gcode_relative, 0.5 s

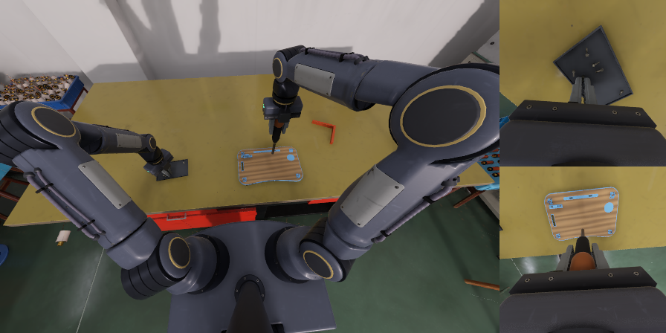R 443 -139 277, 0 0 -100, 0 -100 0, 34. L 451 346 19, 0 -1 -100, 84 -54 0, 4. Base. Camera 40 -5 718, 51 -5 -86, -9 -100 0

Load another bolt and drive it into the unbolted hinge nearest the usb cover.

T1 G91 G1 X0.0 Y0.0 Z0.0 A0.0 B0.0 C0.0 S24.1
T2 G91 G1 X4.7 Y6.5 Z0.0 A0.0 B0.0 C0.5 S10.8
